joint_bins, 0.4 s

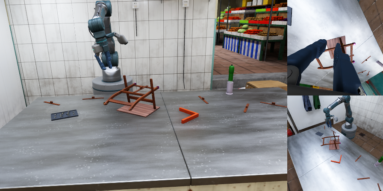R joints 1 16 95 12 74 -32, 528 42 259, -9 20 -98, -45 87 21, 26. Torso joints 55. Base. Camera 1906 202 534, -95 3 -32, 4 100 -3

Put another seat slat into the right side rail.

167 119 143 130 121 132 72 128 128 128 128
